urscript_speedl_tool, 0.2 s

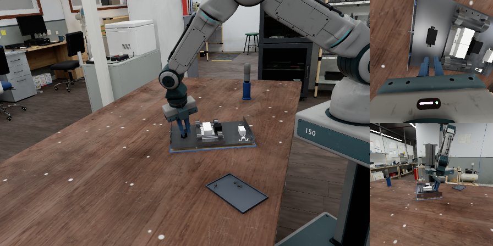R -31 433 922, 12 97 20, 93 -18 31, 12. Base. Camera 497, -3 40 92, 100 7 0

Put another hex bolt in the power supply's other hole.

speedl(in_tool([-0.029, 0.006, -0.003, -0.11, -0.31, -0.65]), a=5)
rq_move(220)
set_base([0.000, 0.000, 0.00])
